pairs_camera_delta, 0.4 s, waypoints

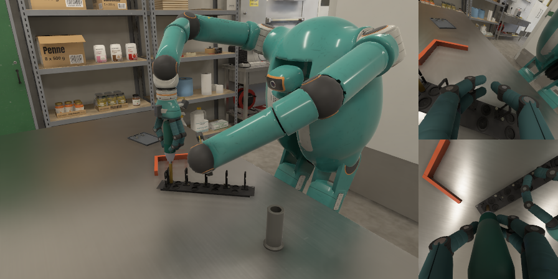R -125 16 943, 0 94 35, 78 22 -58, 26, tips 0 -22 145, 12 21 146, -12 20 146. L 4 73 958, 9 12 99, 97 -24 -6, 7, tips 0 13 145, 12 -11 147, -12 -10 146. Base. Camera 1259, -2 -93 -36

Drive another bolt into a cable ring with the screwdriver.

R: position x=+1 y=+4 z=+2 rotation rx=+0.2 ry=+0.1 rz=-0.1 grip=-15 thumb thumb_x=+0 thumb_y=+27 thumb_z=-12 index index_x=+0 index_y=-24 index_z=-11 middle middle_x=+0 middle_y=-19 middle_z=-8 | L: position x=+1 y=+3 z=+1 rotation rx=-0.2 ry=+0.1 rz=-0.3 grip=+2 thumb thumb_x=+0 thumb_y=+0 thumb_z=+0 index index_x=+0 index_y=+0 index_z=+0 middle middle_x=+0 middle_y=-5 middle_z=+1 | base forward=+0 left=+0 turn_left=+0.0
